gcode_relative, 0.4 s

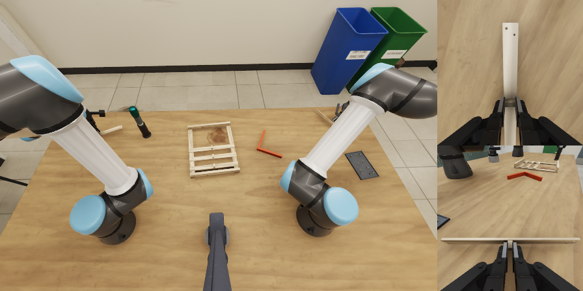R 570 -690 42, -40 71 -58, 87 49 0, 7. L 521 623 60, 0 -1 -100, -92 -39 0, 17. Camera -91 -2 850, 53 -2 -85, -3 -100 0

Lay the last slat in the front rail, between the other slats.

T1 G91 G1 X-9.0 Y15.5 Z3.5 A-28.8 B-15.0 C3.7 S0.0
T2 G91 G1 X-49.8 Y-45.4 Z30.6 A0.1 B-0.1 C-10.3 S0.0
